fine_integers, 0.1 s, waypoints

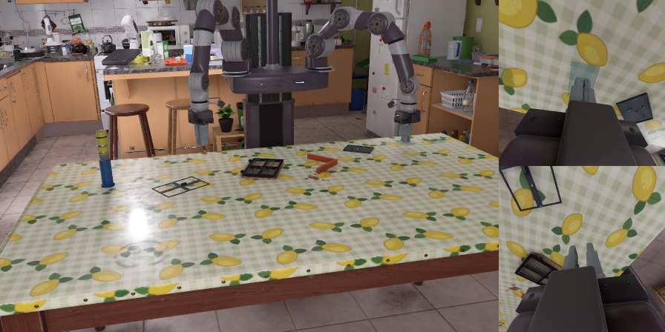R 390 -380 111, 0 0 -100, -85 -52 0, 20. L 364 466 46, -1 1 -100, 20 -98 -1, 5. Base. Camera 2105 -515 602, -93 17 -33, 19 98 -3
39013,-37968,11142,-27333,15373,0,1957,36419,46626,4574,-31146,-3100,78,458,0,0,0

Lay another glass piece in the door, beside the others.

39049,-37969,11141,-27405,15316,30,1958,39028,38997,7574,-31188,-1792,71,0,-6,-9,0
